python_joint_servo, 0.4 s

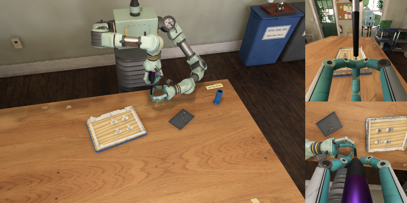R joints 114 7 -97 77 -104 114 -37, 505 15 292, 0 -3 -100, -36 -93 3, 24, tips 0 -22 144, 17 9 144, -17 9 144. L joints 37 35 -43 99 -74 51 -139, 505 14 155, 14 -99 -7, -85 -16 50, 0, tips 0 7 132, 6 -4 132, -6 -3 131. Torso joints 300. Base. Camera 1464 -190 1165, -67 15 -73, 20 98 2
right.servo_j([1.993, 0.115, -1.692, 1.348, -1.820, 1.992, -0.646])
right.gripper.move(0.024)
right.move_thumb(0.000, -0.022, 0.144)
right.move_index(0.017, 0.009, 0.144)
right.move_middle(-0.017, 0.009, 0.144)
left.servo_j([0.647, 0.612, -0.750, 1.729, -1.296, 0.894, -2.434])
left.gripper.move(0.000)
left.move_thumb(0.000, 0.007, 0.132)
left.move_index(0.006, -0.004, 0.132)
left.move_middle(-0.006, -0.003, 0.131)
torso.move(0.300)
base.move(0.000, 0.000, 0.000)

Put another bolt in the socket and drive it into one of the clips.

right.servo_j([1.971, 0.190, -1.737, 1.333, -1.830, 1.963, -0.781])
right.gripper.move(0.009)
right.move_thumb(0.002, 0.003, 0.129)
right.move_index(-0.014, -0.012, 0.117)
right.move_middle(0.005, -0.004, 0.129)
left.servo_j([0.694, 0.744, -0.785, 1.745, -1.294, 0.957, -2.214])
left.gripper.move(0.011)
left.move_thumb(0.000, 0.013, 0.133)
left.move_index(0.012, -0.007, 0.133)
left.move_middle(-0.012, -0.007, 0.132)
base.move(0.000, 0.000, -0.001)
